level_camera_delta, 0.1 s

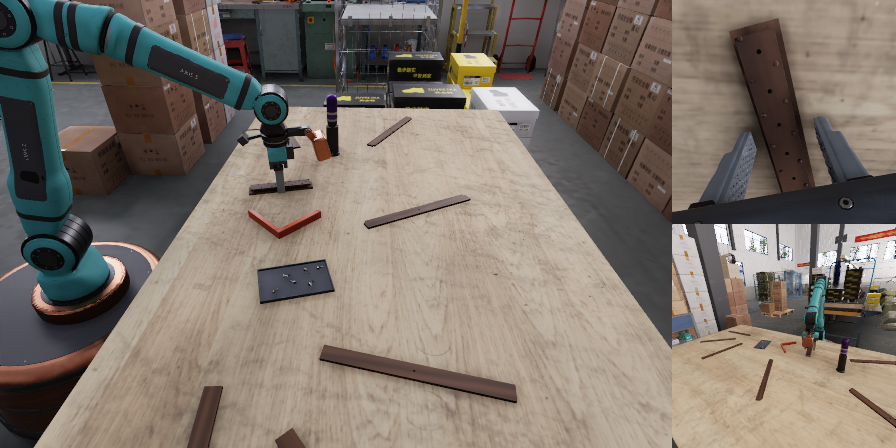R -163 554 982, 1 100 1, -18 -1 98, 54. Base. Camera 572, -1 58 82, 100 1 0

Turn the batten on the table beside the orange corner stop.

R500506499
